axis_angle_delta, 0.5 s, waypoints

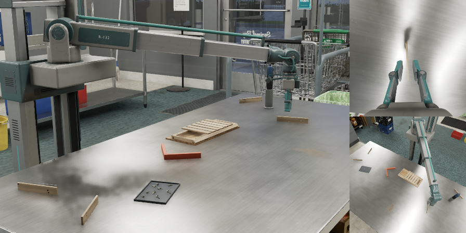R 825 602 67, 0 0 -100, -26 97 0, 24. Base. Camera 1687 -1411 578, -58 78 -25, 81 59 -1

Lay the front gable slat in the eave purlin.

position: 2.2 0.5 -2.1; gripper: 1.7
